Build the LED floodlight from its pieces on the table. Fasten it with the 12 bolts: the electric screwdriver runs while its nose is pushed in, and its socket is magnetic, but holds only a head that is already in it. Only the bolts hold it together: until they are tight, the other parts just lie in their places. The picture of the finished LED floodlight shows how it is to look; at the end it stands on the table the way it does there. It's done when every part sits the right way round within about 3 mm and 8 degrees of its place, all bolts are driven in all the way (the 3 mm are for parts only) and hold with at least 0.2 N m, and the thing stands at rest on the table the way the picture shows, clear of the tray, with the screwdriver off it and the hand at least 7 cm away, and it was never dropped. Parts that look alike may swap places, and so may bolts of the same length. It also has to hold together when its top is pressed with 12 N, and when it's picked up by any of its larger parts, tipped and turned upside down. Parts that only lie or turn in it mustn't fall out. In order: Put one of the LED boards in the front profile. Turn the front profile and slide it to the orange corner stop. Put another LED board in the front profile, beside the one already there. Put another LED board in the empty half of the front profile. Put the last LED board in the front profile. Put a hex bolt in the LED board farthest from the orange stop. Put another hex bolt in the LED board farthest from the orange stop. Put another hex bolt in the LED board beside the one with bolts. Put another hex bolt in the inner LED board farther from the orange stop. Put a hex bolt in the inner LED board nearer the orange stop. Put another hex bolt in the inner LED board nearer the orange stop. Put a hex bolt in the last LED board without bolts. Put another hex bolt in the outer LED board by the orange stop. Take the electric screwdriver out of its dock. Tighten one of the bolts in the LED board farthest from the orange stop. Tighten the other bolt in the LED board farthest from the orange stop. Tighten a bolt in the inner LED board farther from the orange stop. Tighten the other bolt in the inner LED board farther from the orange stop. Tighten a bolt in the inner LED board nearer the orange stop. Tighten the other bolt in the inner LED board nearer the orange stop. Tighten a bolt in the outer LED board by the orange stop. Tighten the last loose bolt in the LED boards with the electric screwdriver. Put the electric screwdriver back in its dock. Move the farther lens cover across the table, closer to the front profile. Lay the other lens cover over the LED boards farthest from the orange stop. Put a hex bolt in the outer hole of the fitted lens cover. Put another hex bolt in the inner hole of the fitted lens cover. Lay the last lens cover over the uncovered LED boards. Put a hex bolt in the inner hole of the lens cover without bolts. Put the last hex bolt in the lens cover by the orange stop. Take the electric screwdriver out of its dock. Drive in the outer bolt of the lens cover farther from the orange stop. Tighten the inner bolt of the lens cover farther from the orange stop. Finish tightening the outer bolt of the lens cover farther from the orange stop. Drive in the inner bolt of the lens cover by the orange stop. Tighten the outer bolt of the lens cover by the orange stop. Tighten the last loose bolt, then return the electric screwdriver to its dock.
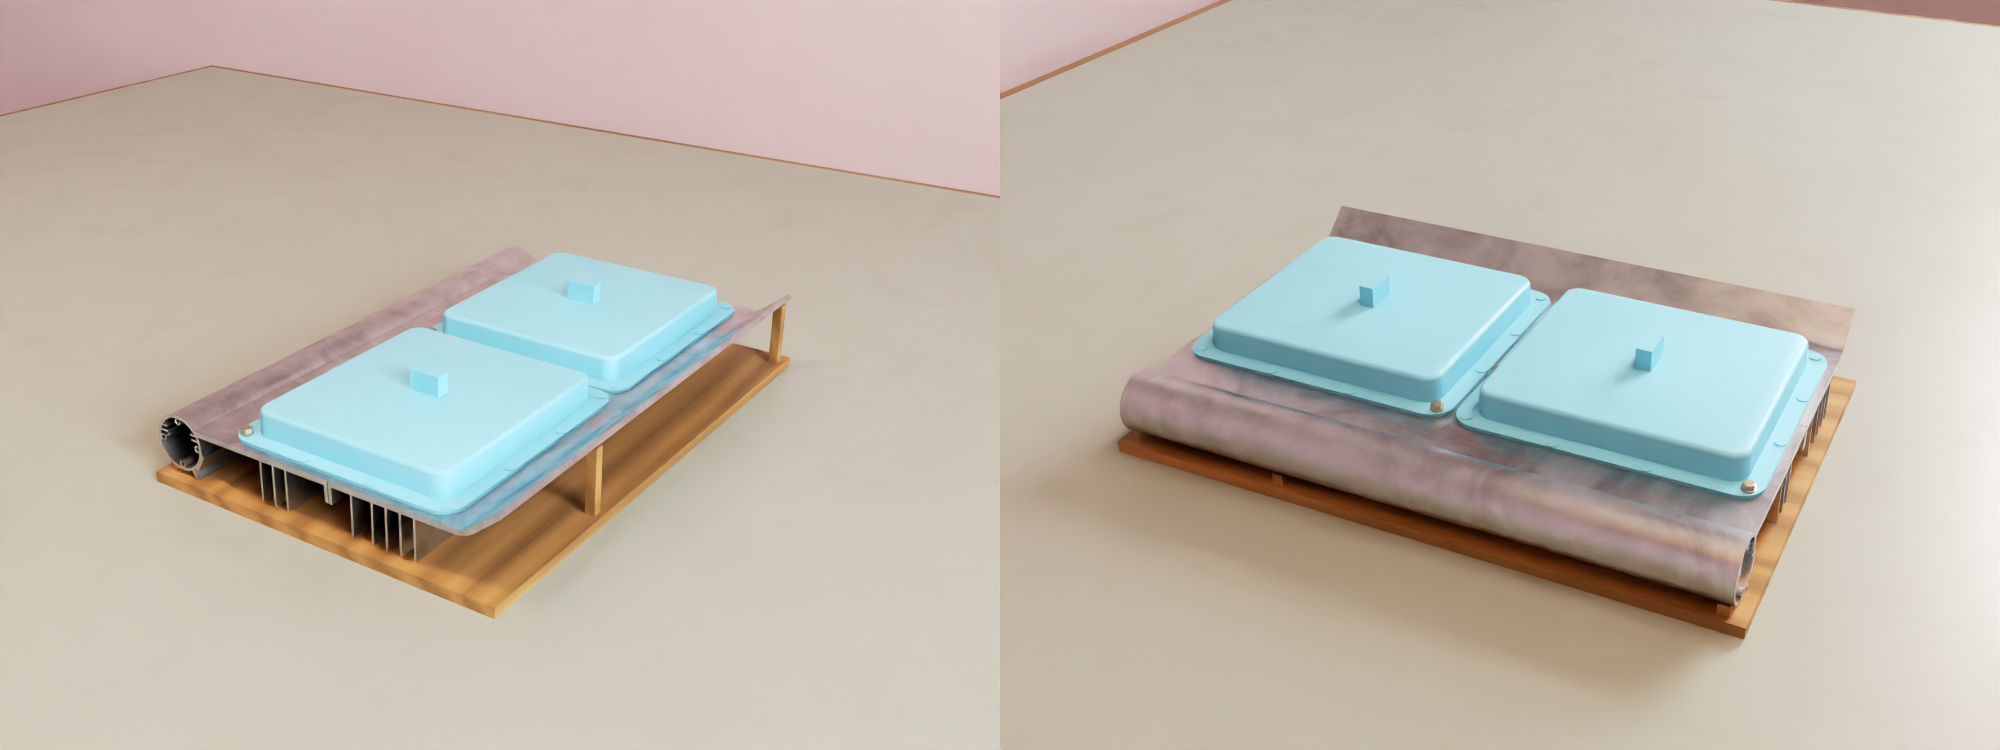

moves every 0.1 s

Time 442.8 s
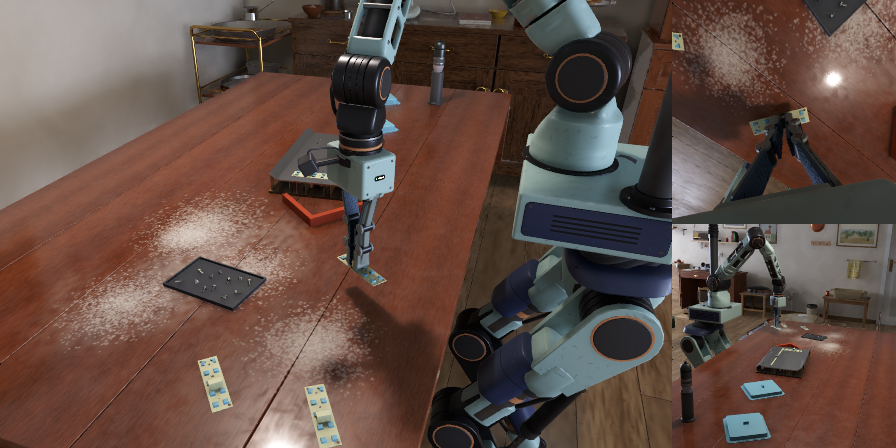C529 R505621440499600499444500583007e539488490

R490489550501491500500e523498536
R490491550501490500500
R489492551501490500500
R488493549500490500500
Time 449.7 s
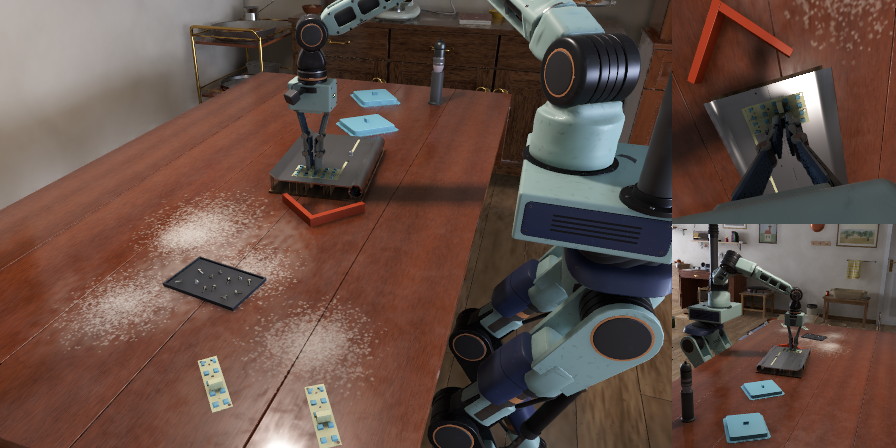C529 R486624543500600499404500526007e567519539

hold
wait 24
R500501501
hold
hold
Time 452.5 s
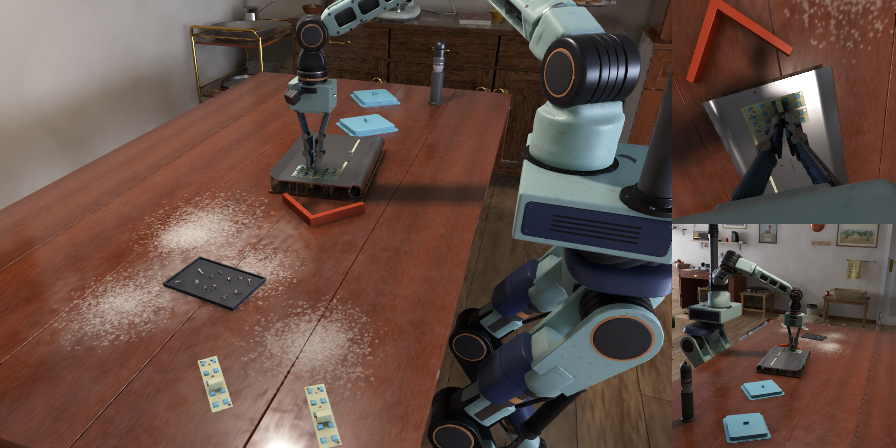C529 R486625543500600499404500526007e567519539

hold
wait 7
R500502500e501505501
R500503500
hold
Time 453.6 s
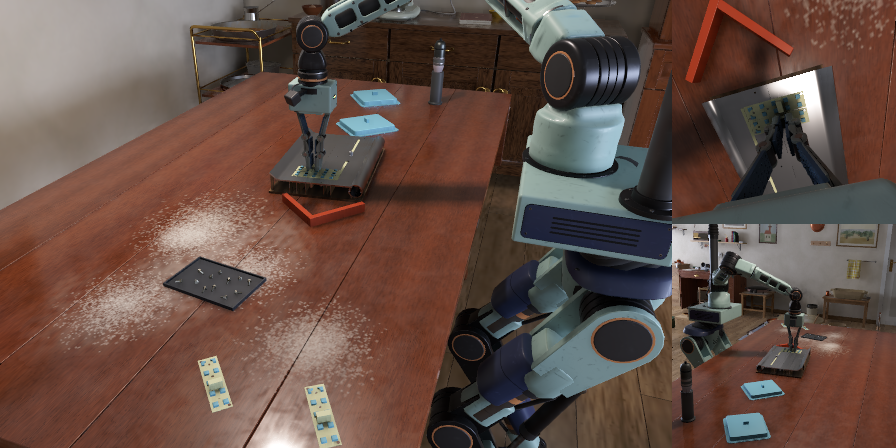C529 R486625543500600499404500526007e567520539

R500500500
hold
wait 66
R500500500500500500515
R500500500500500500511
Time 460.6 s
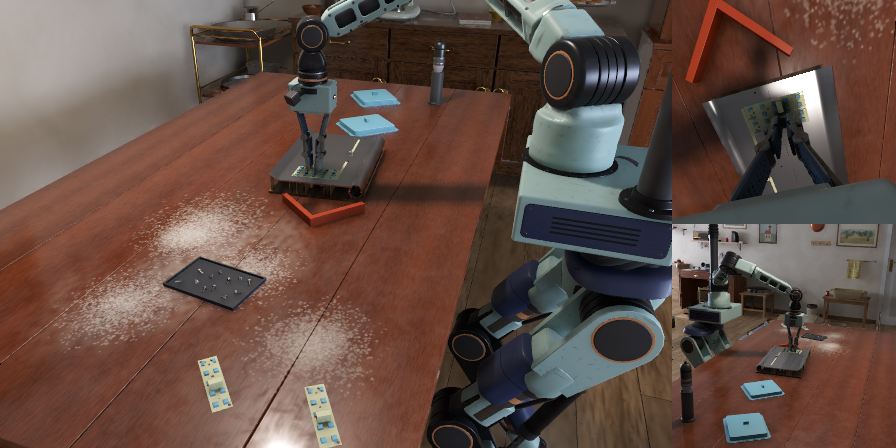C529 R486625543500600499404500526010e567520539

hold
hold
hold
R500494499
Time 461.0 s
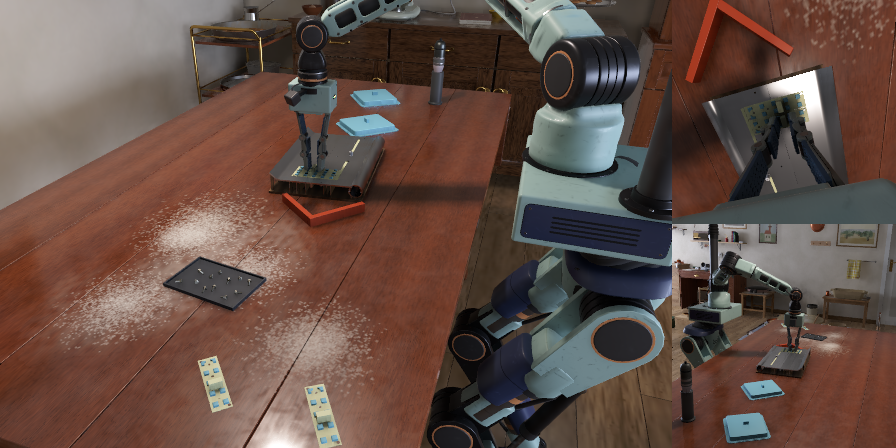C529 R486625543500600499404500526018e567520539

R500485498
R501479487500497500500
R502479470500491500500
R503482457500487500500e501484492
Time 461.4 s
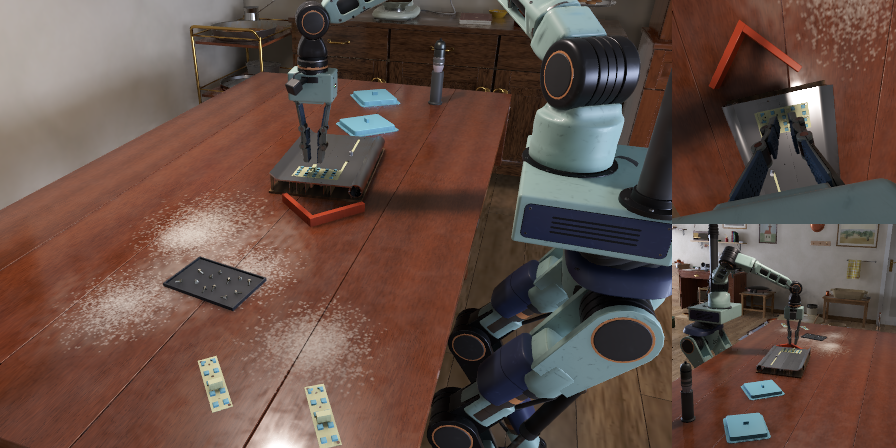C529 R486617537499600499402500520018e568514537

R503486453500485500500
R503490452500484500500
R502491449500483500500e493490491
R503493450499484500500
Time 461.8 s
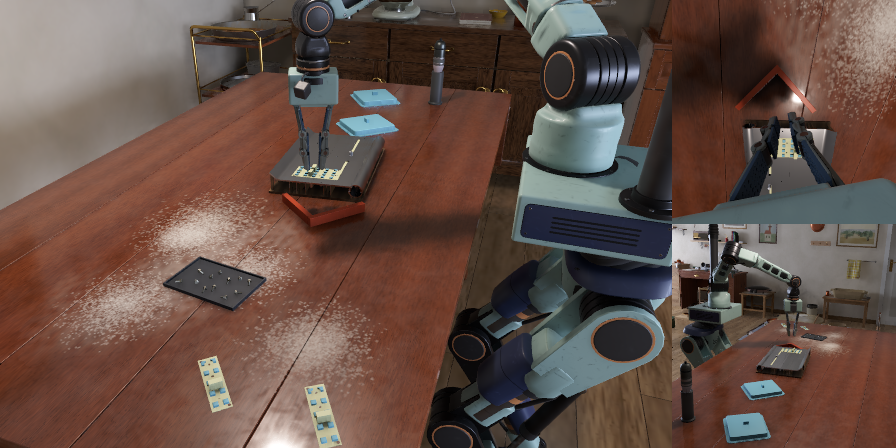C529 R487612512499600500400499493018e567508533

R503494451499483500500
R503495453500483500500
R503497451500483500500e485498491
R503497450499484500500
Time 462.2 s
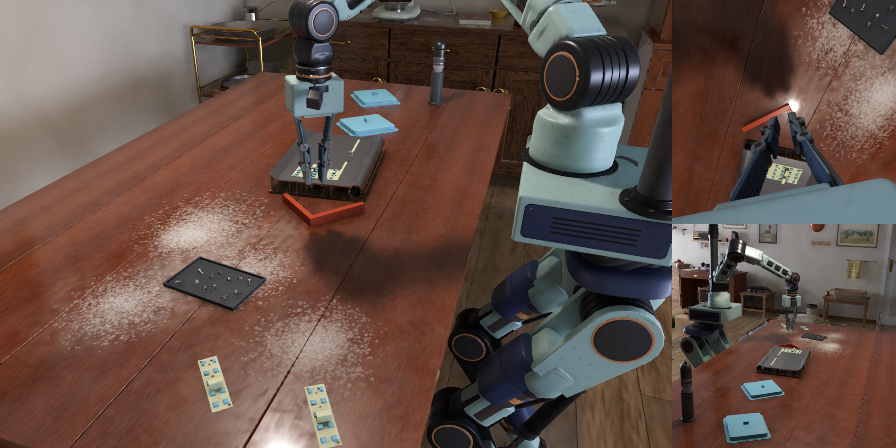C529 R487610494499600500404499471018e561505529

R503497449499484500500
R502498449499483500500
R502500449499483500500e475504486
R502501451500484500500
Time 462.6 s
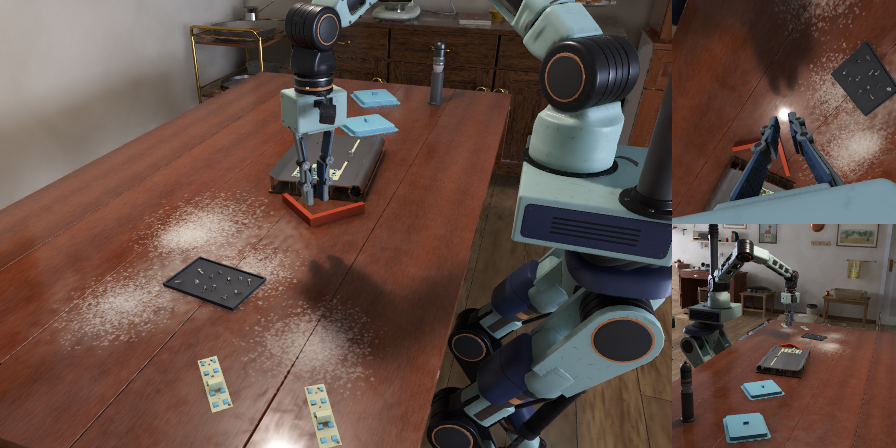C529 R488610471499600499414499448018e552505523

R502501451500483500500
R503500450499483500500e474505481
R504500451499484500500
R504500451500483500500
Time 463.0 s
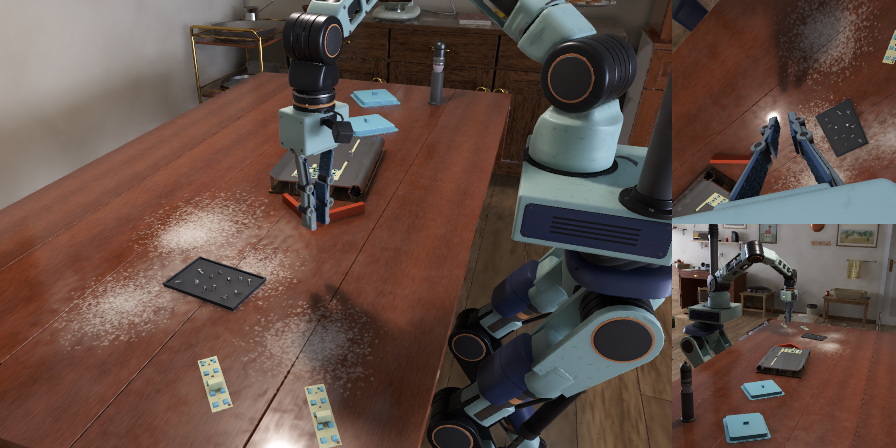C529 R488610447499600499433499426018e540506514

R504501450500483500500e473508475
R503503450499483500500
R502504451499483500500
R502504451499483500500
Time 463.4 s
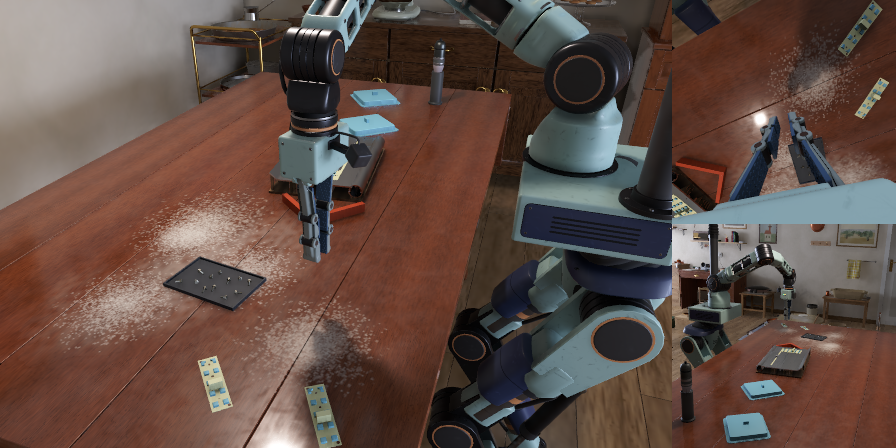C529 R489611425500600499454499411018e527509501

R502503451499483501500e477512467
R503503451499483501500
R505504450500483500500
R504505450500483501500e482514460
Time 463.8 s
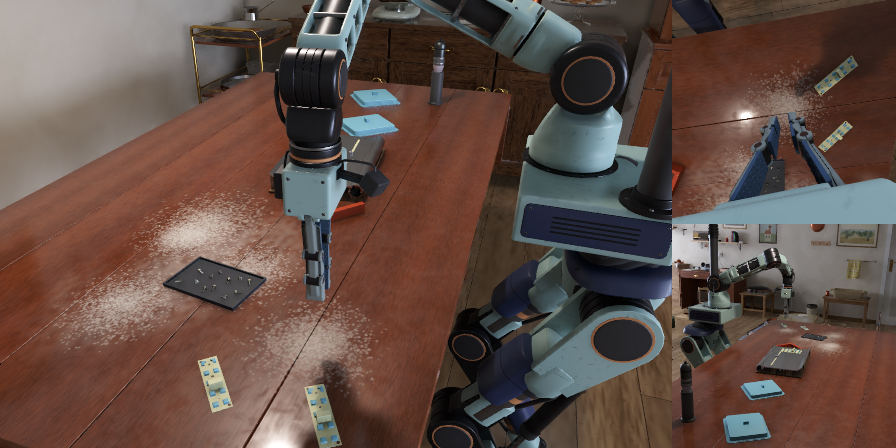C529 R490613403500600500479500402018e517514485

R503505450499483501500
R503505451499483500500
R503507452499483500500
R503511454499483501500e491519460
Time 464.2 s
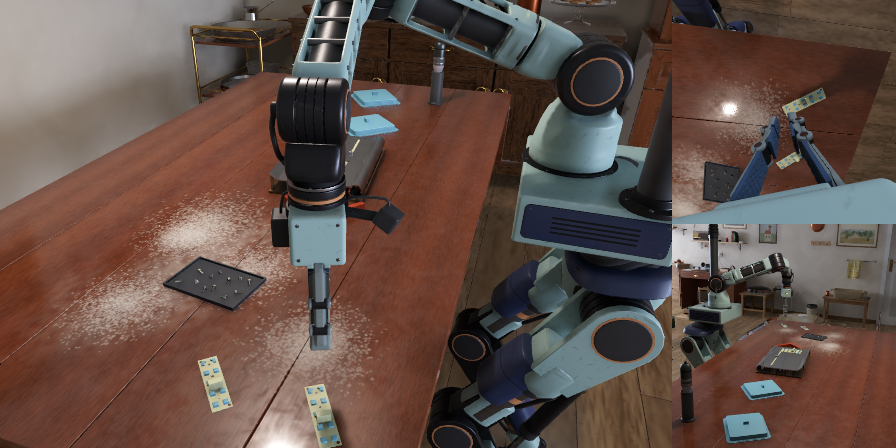C529 R490615381500600499505499400018e510521467

R502514458499484501500
R502516468499488501500
R502517479499493501500
R501512490499497501500
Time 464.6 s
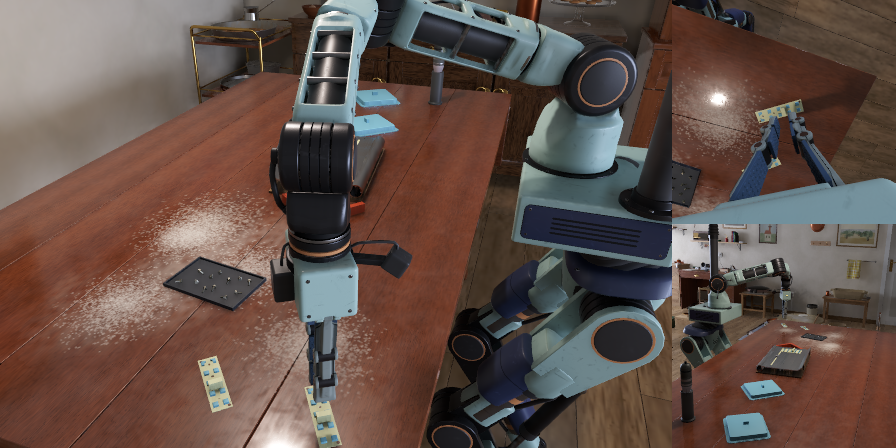C529 R491622369500600499520499402018e508529454

R501505496
hold
R500500501500500500500
hold
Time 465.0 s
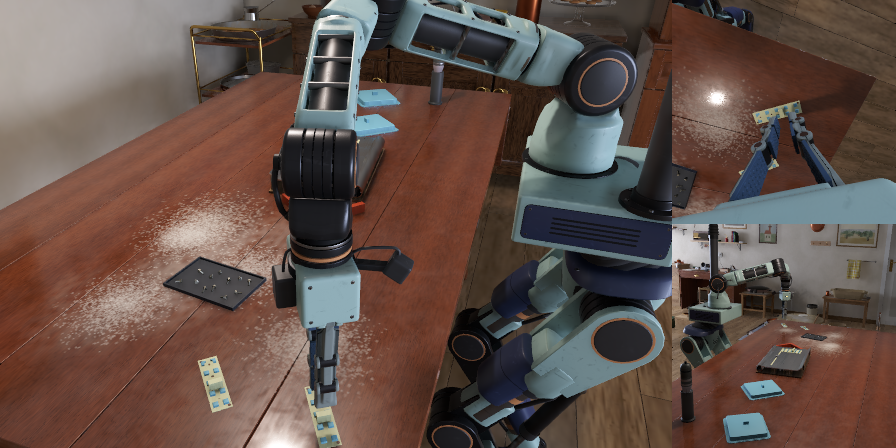C529 R491623368499600499521499402018e508529453

hold
hold
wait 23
R500505500
R500511502
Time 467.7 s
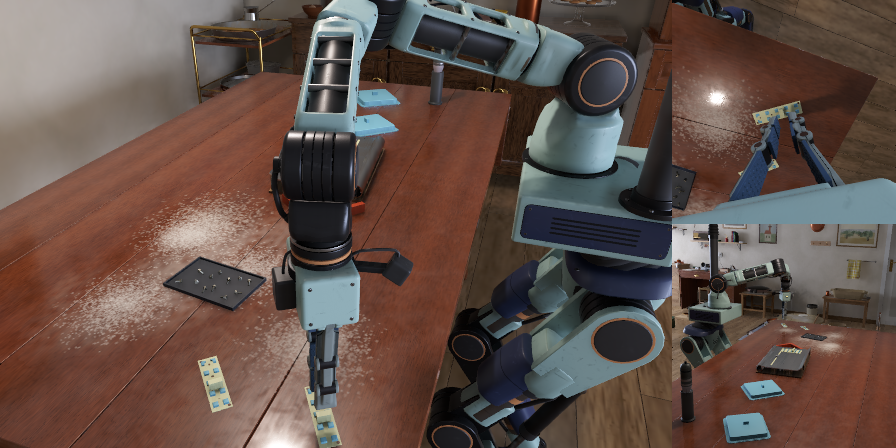C529 R491624369499600499521499402018e508530453

R500516503501499499500
R500518503e497513498
R500516500
R500512500
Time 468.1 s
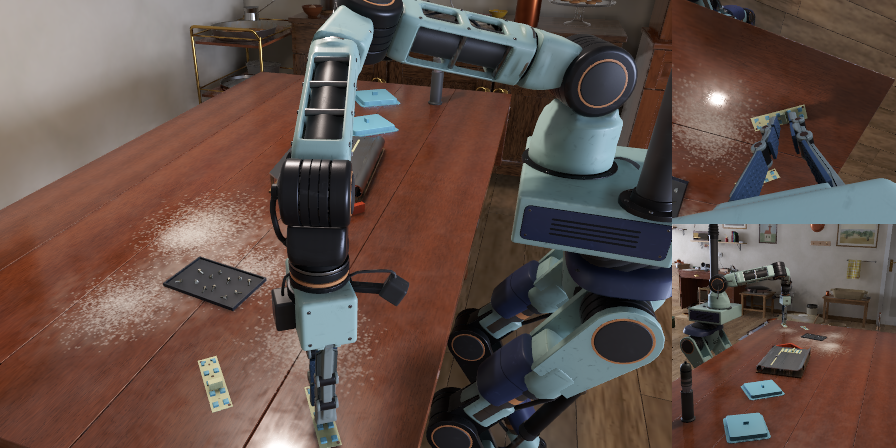C529 R491631369500600500522500402018e507534452

R500509500
R500507501
hold
R500501500
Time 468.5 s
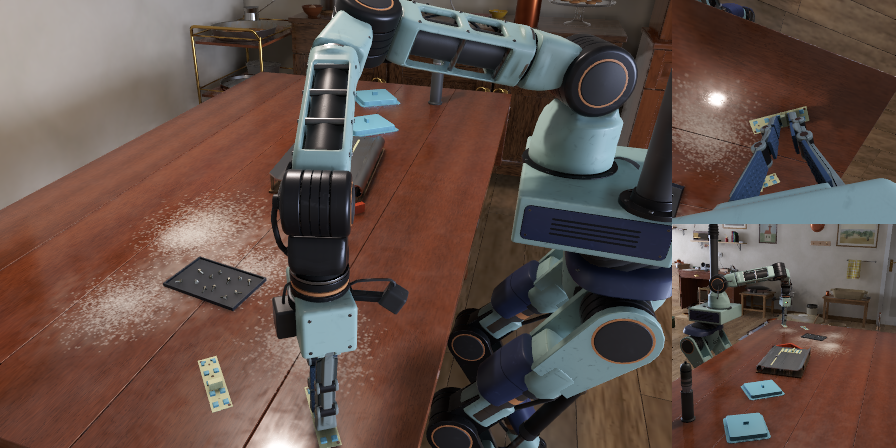C529 R491634370500600500522500402018e506535452

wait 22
R500500500500500500482
hold
hold
hold
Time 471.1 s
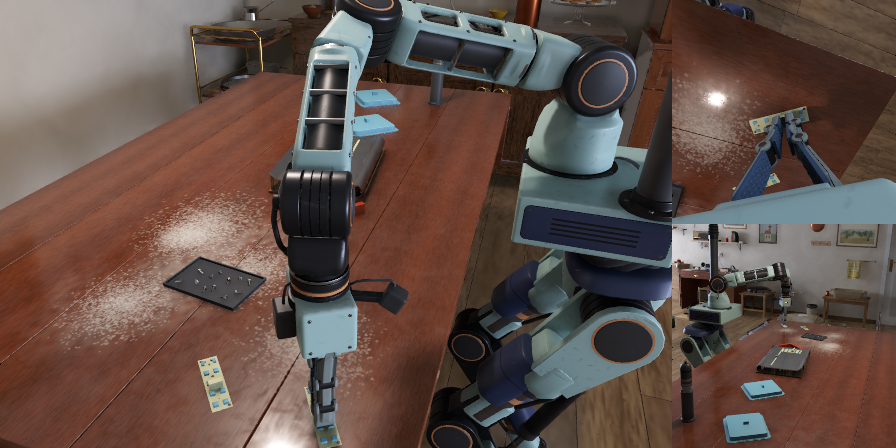C529 R491634370500600500522500402007e506535452

hold
hold
hold
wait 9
R500497502
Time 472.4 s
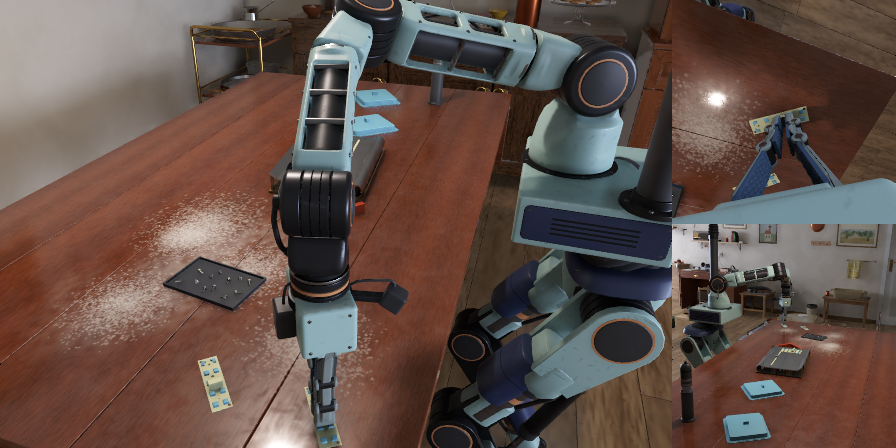C529 R491634370500600500522500402007e506535452

R500489506
R500482515500502500500
R499480531501507500500e502483530
R499482543501511500500
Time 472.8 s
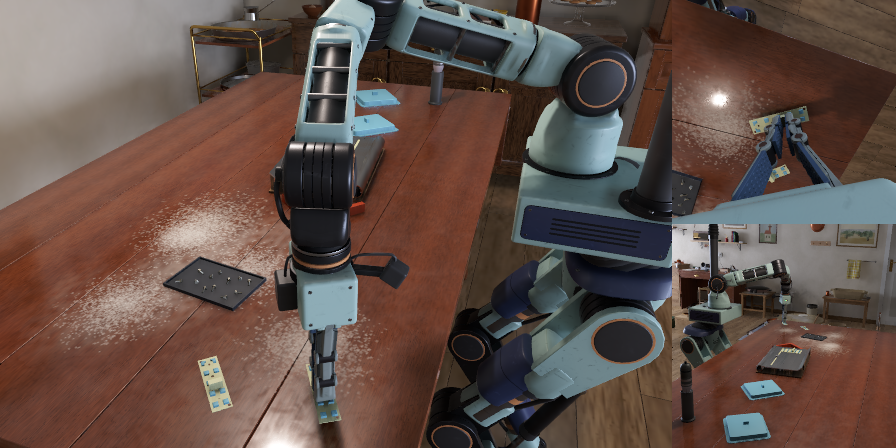C529 R491627377500600500517500401007e507530459

R500485549500513499500
R502487552500514499500e510482547
R501490553501514499500
R499491552501513499500
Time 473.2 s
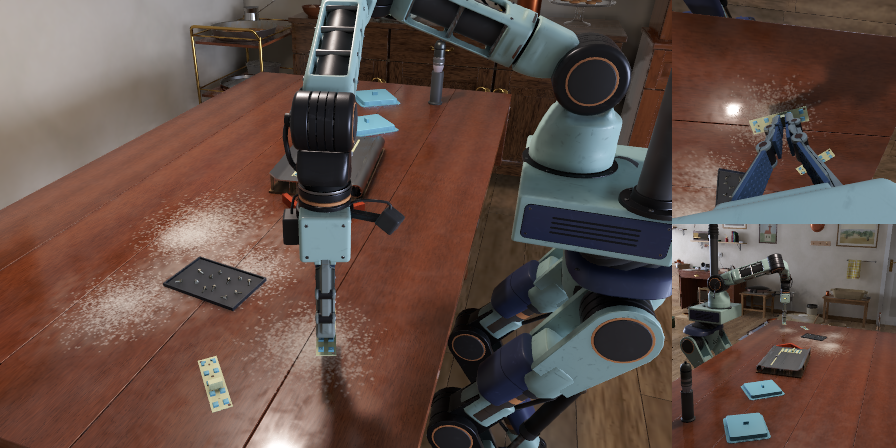C529 R492622399499600500497499400007e512521480

R498492552501513499500e517486542
R498492550501514499500
R499493550501514500500e522488538
R500493550501513500500
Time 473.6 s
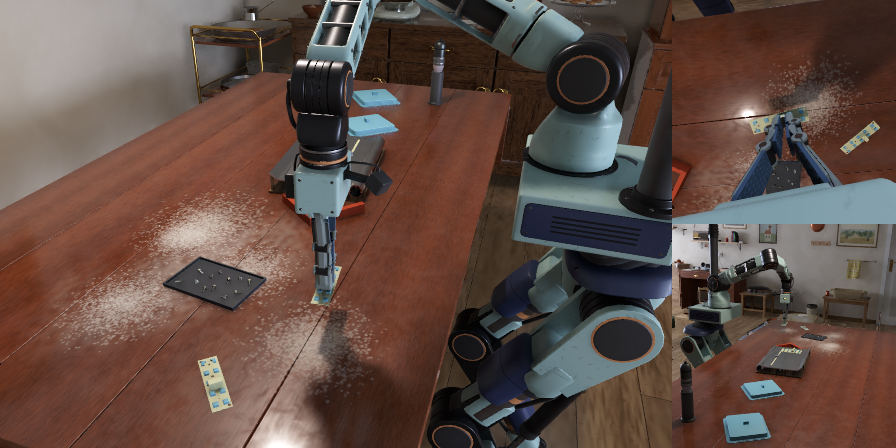C529 R492618419500600500479500402007e522515498

R500494551501514500500
R500496551501514499500e528491534
R499496552501514499500
R500495553501514500500
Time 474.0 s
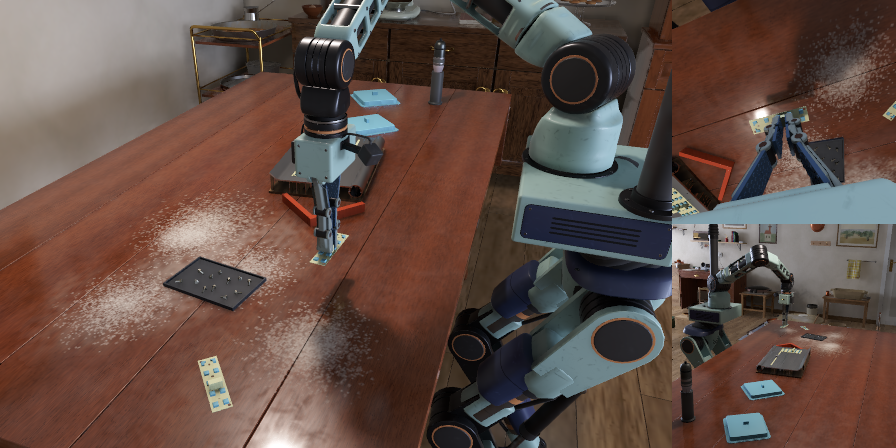C529 R493616444500600500456500410007e535510513

R501495553501514500500e533492529
R502496551500513500500
R501496552500514500500
R501496552501514500500e532496520
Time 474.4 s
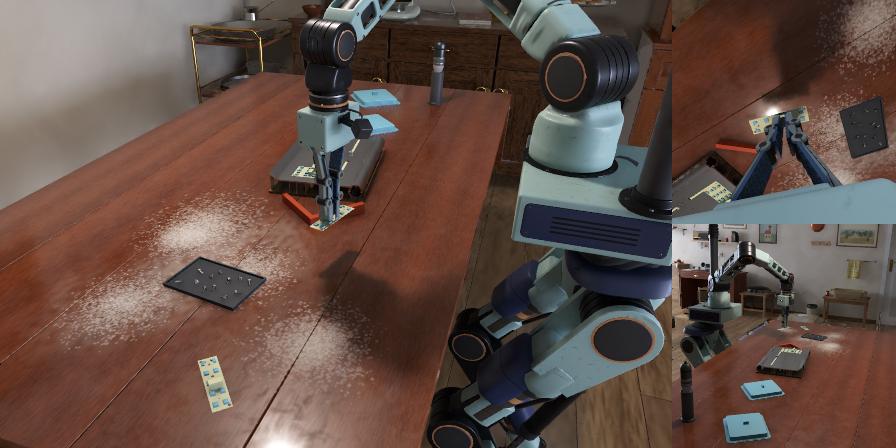C529 R494614467500600500438500421007e551507524

R500496552501514500500
R500497551501514499500
R501498549501514499500
R501499549501514500500e524501512
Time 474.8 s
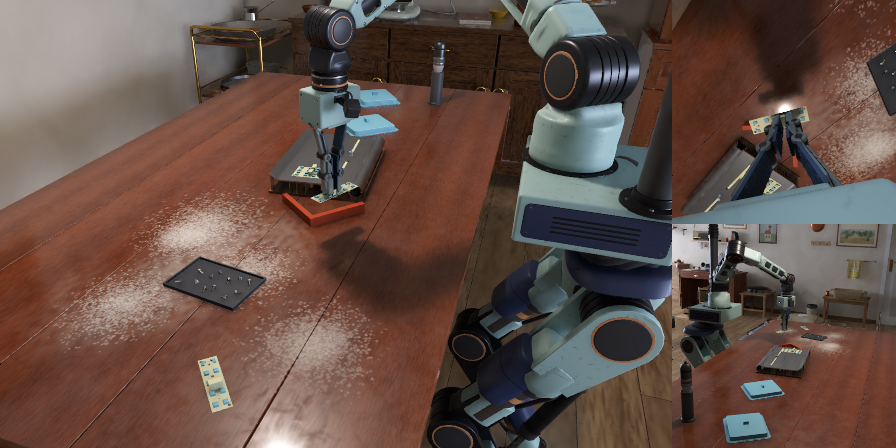C529 R495613490501600500423501436007e564506531

R500499551501514501500
R500500552501514500500
R500500552501514500500
R500500551501514500500e516506509
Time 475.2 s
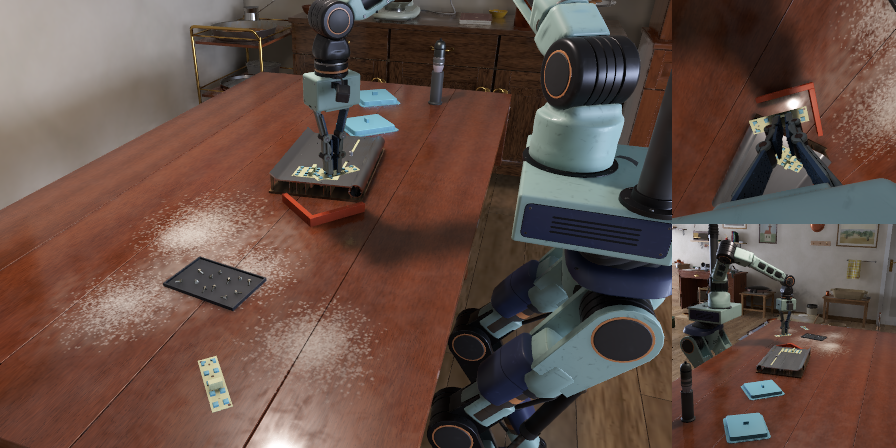C529 R496612512501600501411501454007e574507535

R500500552501514500500
R499501552501514500500
R498501552501514500500
R498501552501514500500e505511507
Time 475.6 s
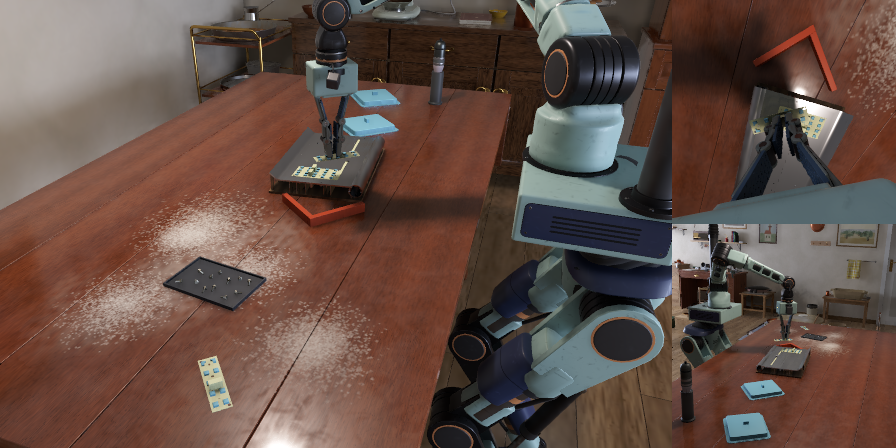C529 R497612535501600501403501474007e578510538

R499501551501515501500
R500501550501515501500
R500502551501514500500
R501504552501514500500e497516507
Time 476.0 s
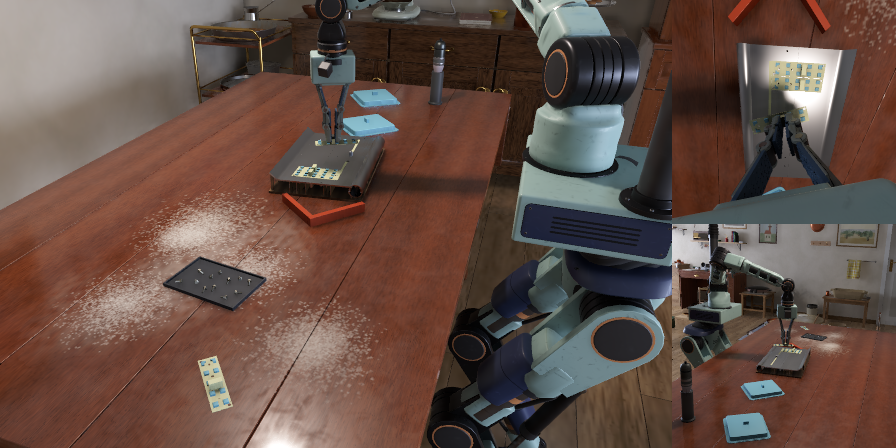C529 R497613558501600500400501496007e579516541

R501506550501515500500
R500506549501515500500
R499509547501514500500
R499512541501512500500
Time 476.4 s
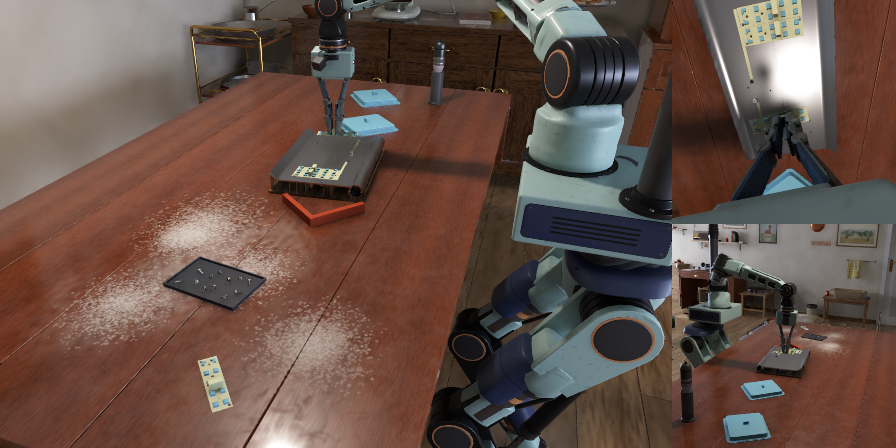C529 R498615577501600500401501516007e575524543

R499514528502508501500
R499512516502504501500
hold
hold
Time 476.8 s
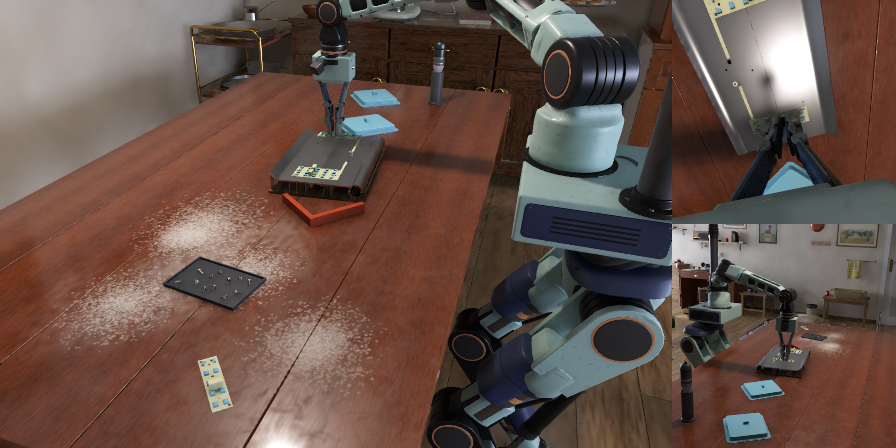C529 R498620588500600501403500526007e572529544

R500500499
hold
hold
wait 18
R499502499
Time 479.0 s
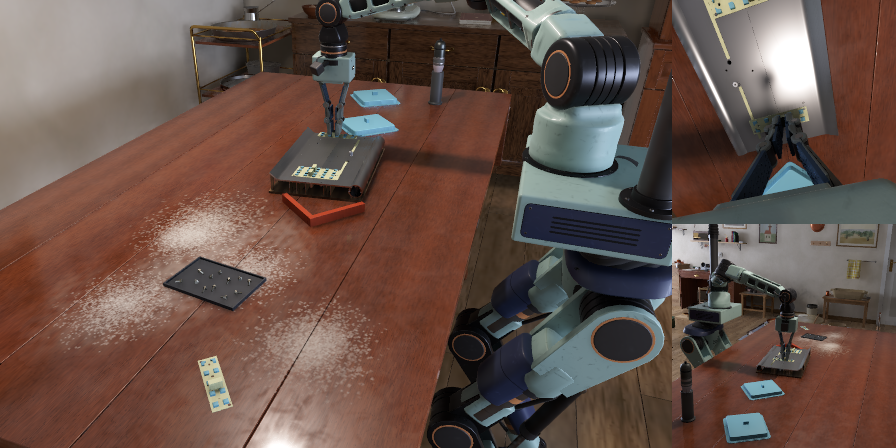C529 R498620588500600501403500526007e572529544

R497506497499500501500
R497508497
R498507499e500508502
R500505501
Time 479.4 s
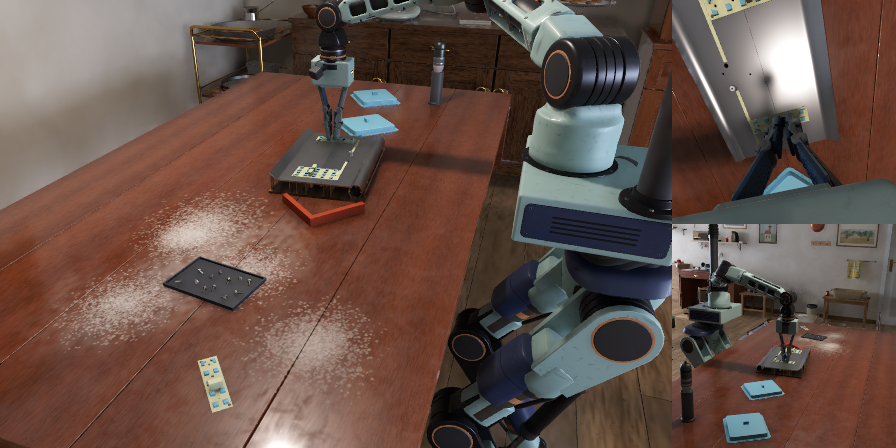C529 R497623587500600500403500526007e572531545

R501504501
hold
R500501500
hold
hold
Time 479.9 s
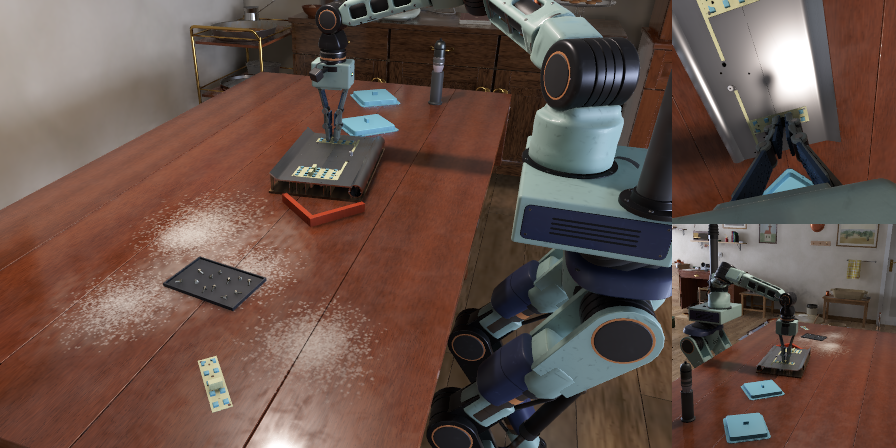C529 R498624587499600500403499526007e572532545

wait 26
R500501500
R499501499
hold
hold
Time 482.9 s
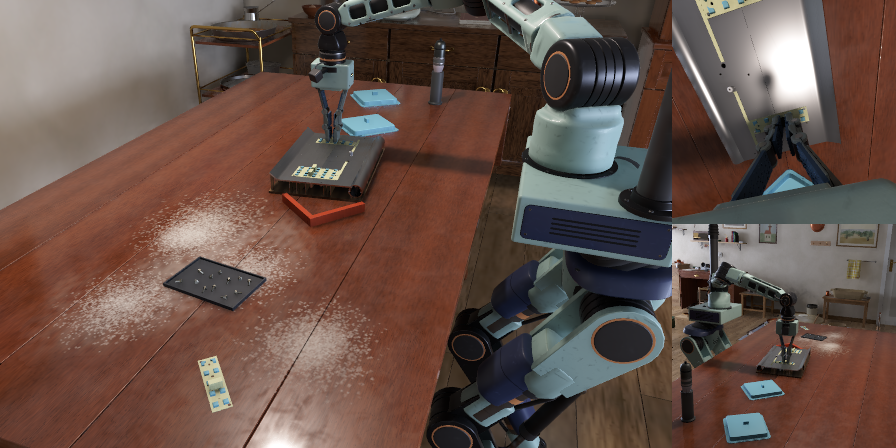C529 R497624587499600500403499526007e572532545

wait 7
R500501500
R500503500
R500504500
R500503500
